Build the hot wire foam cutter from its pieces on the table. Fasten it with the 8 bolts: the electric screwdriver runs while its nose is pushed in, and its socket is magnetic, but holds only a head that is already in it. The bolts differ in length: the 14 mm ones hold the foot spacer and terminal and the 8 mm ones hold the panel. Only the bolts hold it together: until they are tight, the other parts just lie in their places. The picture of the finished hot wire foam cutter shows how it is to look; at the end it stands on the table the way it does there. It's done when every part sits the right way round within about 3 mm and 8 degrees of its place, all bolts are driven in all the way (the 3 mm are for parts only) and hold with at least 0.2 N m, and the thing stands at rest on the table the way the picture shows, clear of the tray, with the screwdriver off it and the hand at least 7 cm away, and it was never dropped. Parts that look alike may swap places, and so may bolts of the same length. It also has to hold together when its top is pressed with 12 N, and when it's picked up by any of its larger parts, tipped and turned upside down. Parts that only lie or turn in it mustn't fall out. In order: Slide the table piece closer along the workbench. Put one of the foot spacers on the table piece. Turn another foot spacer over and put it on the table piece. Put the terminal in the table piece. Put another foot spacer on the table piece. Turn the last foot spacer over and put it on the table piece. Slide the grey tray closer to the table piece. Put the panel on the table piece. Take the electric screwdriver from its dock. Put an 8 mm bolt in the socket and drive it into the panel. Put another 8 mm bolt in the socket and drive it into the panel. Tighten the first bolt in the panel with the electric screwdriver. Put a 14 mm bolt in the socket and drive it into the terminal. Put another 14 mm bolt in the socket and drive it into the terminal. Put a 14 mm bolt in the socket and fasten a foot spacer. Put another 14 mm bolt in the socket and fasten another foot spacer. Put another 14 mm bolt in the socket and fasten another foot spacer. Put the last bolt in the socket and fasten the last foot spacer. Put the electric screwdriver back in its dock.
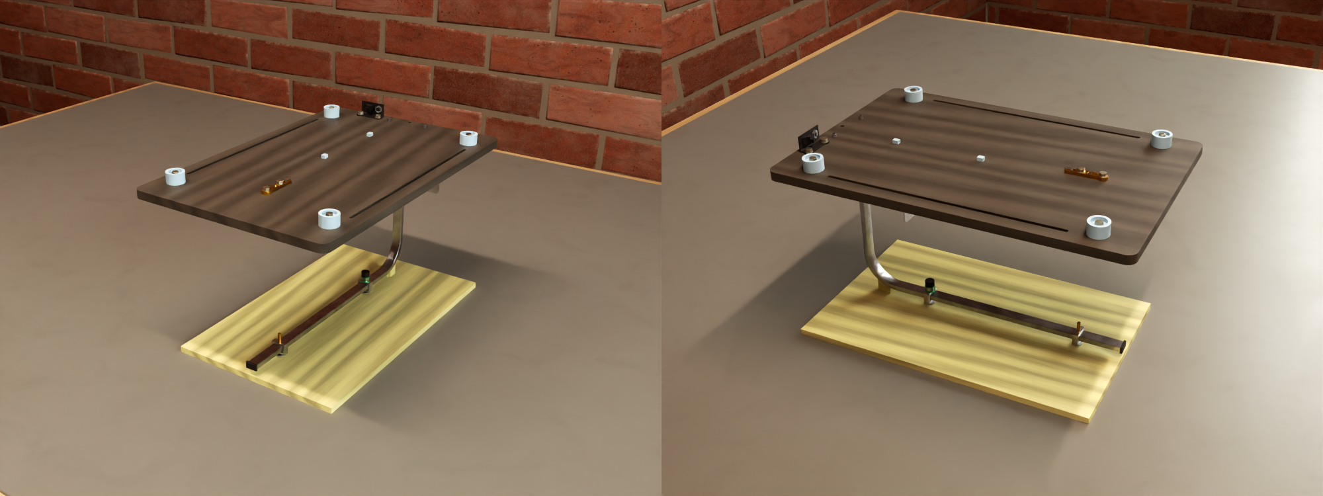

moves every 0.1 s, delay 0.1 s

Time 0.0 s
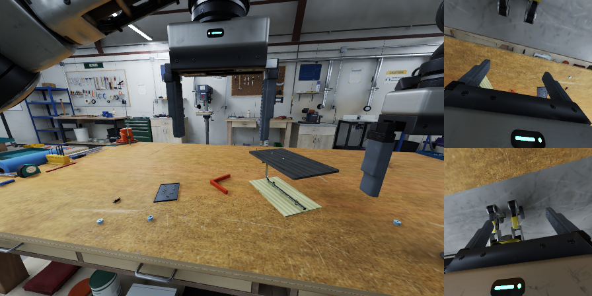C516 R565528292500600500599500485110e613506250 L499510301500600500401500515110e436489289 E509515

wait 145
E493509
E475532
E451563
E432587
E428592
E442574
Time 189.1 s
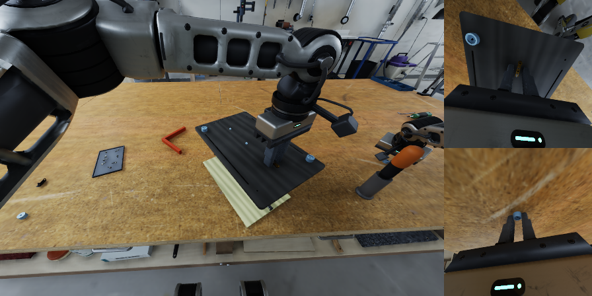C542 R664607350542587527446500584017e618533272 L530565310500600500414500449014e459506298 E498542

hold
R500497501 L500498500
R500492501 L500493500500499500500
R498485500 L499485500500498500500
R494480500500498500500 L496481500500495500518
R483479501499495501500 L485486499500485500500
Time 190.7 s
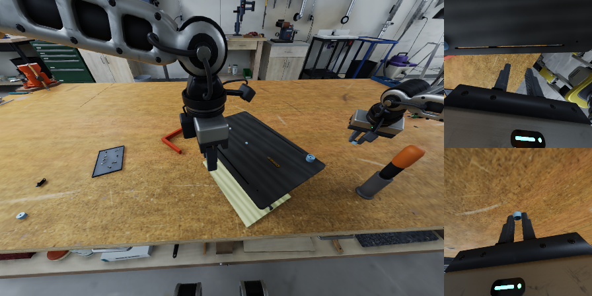C542 R620586356522592533413503549017e621524267 L490563307500600500536500407032e422491289 E498542

R449485505499484502500 L455506497499453501500e468493477
R449485505499484502500 L455507497499453501500
R450486505500484502500 L455507497500453500500
R449486505500484501500 L455507497500453500500
R450485504501484501500 L455506497500453501500e464516477
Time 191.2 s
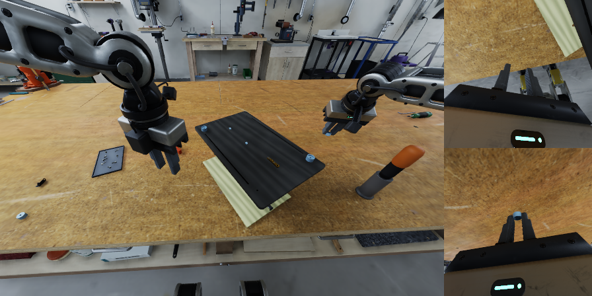C542 R593578358508593536402500522017e617519273 L466566305501600500595499468032e404489276 E498542

R450485505501483502500 L456506497500454501500e461528479
R449485506501483502500 L455507497500456501500e461533477
R449484506502484501500 L454509497500466501500e464535474
R449484505502484501500 L452512497499478500500e467538471
R449484505502484501500 L450513497500488500500e471539467
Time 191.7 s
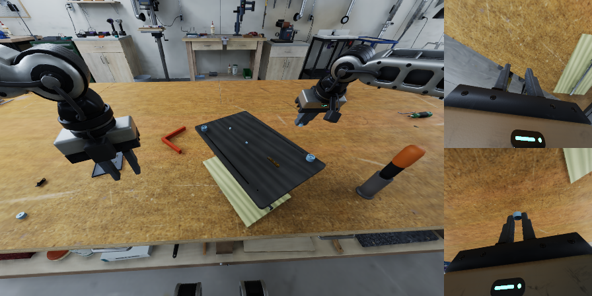C542 R566570361495592538400499491017e610515281 L442570304500600500589500545032e384503263 E498542

R450484505503484501500 L449515496
R450484505504484501500e479491516 L449516496
R450485505504484501500 L449516496e486532466
R450485505504485501500 L448517496
R453486504504485501500 L448517495
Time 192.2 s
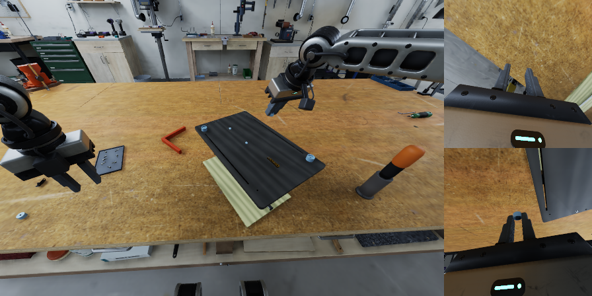C542 R538561364482590540407499462017e599511290 L415578302501600500584499554032e371522244 E498542

R462487504504488501500 L449516496
R473491503503492501500 L449516496
R486496502501496501500 L449516497
L449516497
L449516497500500501500
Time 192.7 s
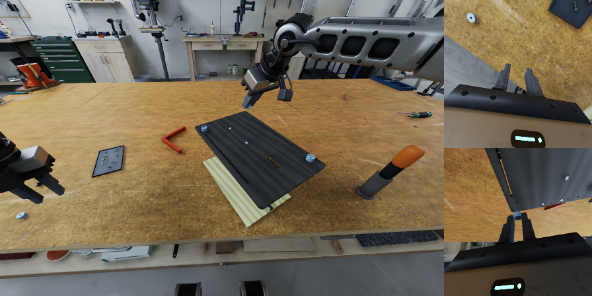C542 R521556365474587541416500446017e590510295 L388587299501600500584499554032e369533229 E498542

L450516497
L451516497
R500500500 L453516496
L461513497
L472508499
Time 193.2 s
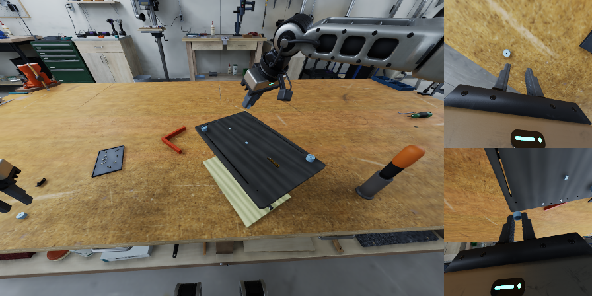C542 R521556365473587541416500446017e590510295 L361596297501600500584500554032e369534226 E498542

L486504500
hold
L500500500
hold
hold
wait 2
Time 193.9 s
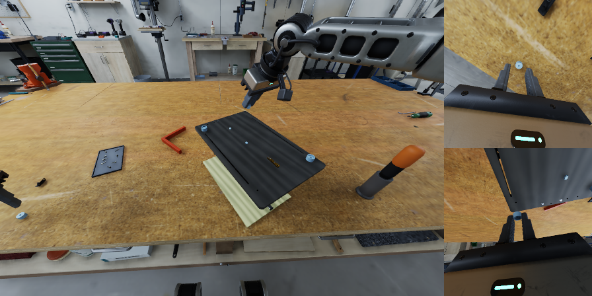C542 R521556365473587541416500446017e590510295 L353598297500600500584500554032e369534227 E498542

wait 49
R500503500
R500508499
R500512499
R500514499
R500512500
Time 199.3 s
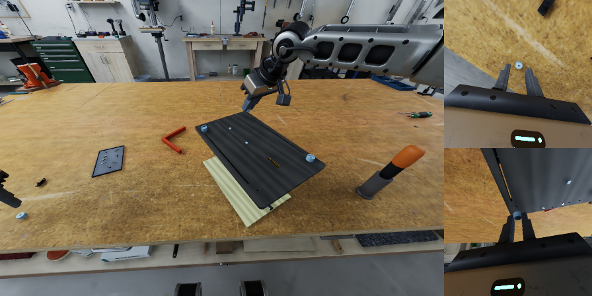C542 R521559365473587541416500446017e590511296 L353598297500600500584500554032e369534227 E498542

R500510500
R500507500
R500504500
R500501500
hold
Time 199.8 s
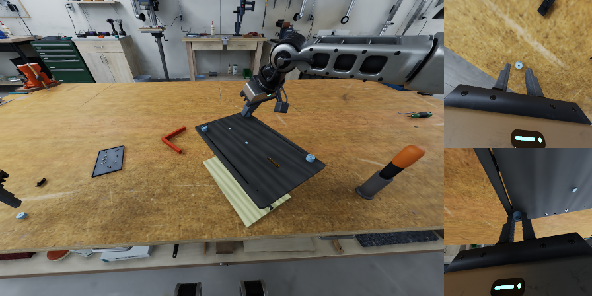C542 R521563365473587541416500446017e590513296 L353598297500600500584500554032e369534227 E498542

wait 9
L501502500
L502505499
L504510498
L504514498
L503516498
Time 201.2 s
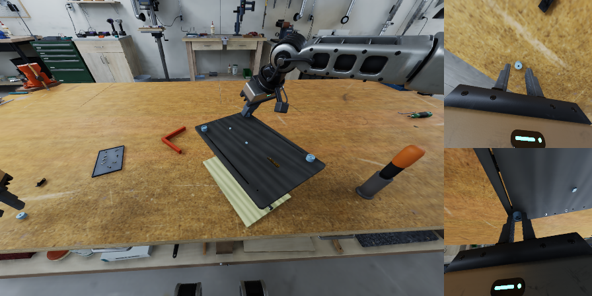C542 R521563365473587541416500446017e590513296 L355601297500600500584500554032e369534227 E498542

L501515499
L500511500
L500507501
L500504500
hold
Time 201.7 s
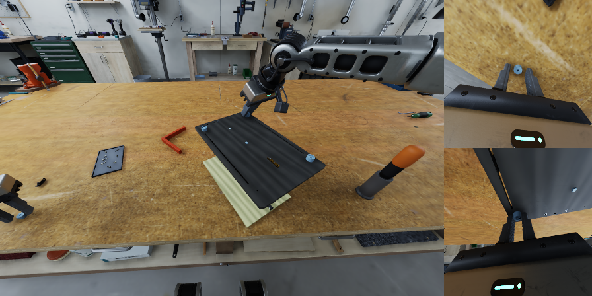C542 R521563365473587541416500446017e590513296 L355607296500600500584500554032e369534228 E498542

hold
L500500500500500500468
hold
hold
hold
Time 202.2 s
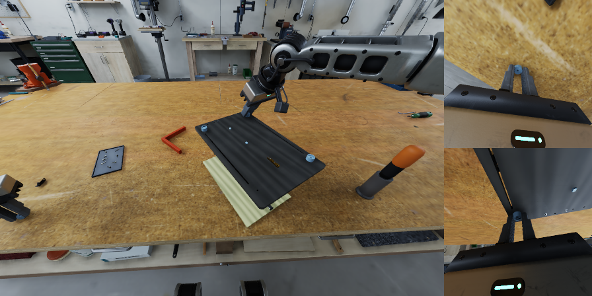C542 R521563365473587541416500446017e590513296 L355607296500600500584500554016e369534228 E498542

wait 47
R500500500500499500515
R500500500500499500512
R500500500500500500500
hold
R500498500 L500498500
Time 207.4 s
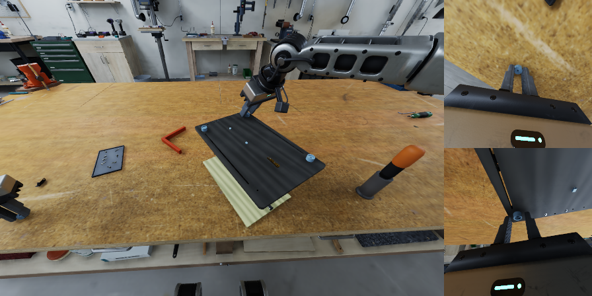C542 R521563365473587540416500445029e591513296 L355607296500600500584500554016e369534228 E498542

R500494500 L500494500
R500488499 L501488500
R500483498500501501500 L503482500500500499500
R498481493498503507500 L511479502500500496500
R494483486495506516500e515499491 L525479504500500492500
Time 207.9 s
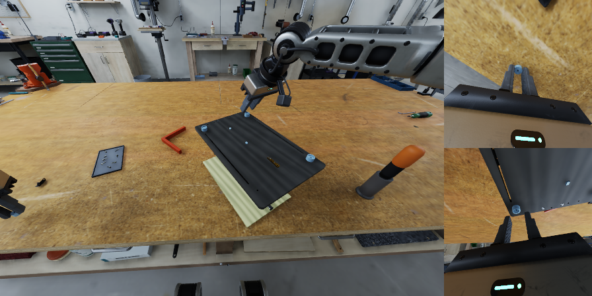C542 R521558364472587541416498446029e591511295 L356601296501600500584499554016e370534227 E498542

R490486478491509525500 L538479506500500488500
R487488471486512532500 L546480507500500486500
R486490467482512536500 L550481508500500484500
R486490465479511537500 L551482508500500484500
R487489464477509536503 L552481508501501483500
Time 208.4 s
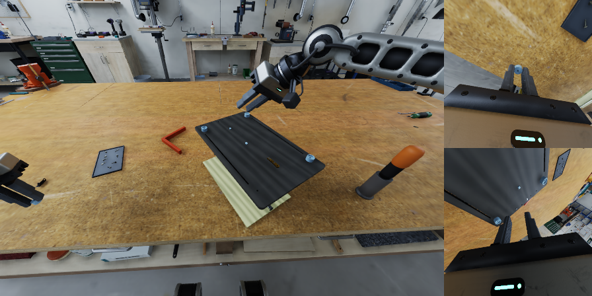C542 R515551350436571531423444469029e603517288 L378591300524597501581479554016e369533227 E498542

R487488464474507535500 L552481508501501483500
R488488464472504533496 L551480508501500483500
R488488464470501532500 L551479509500500484500
R489488464469499531500 L550478509500500484500
R490488465469496529500 L550479508501500484500
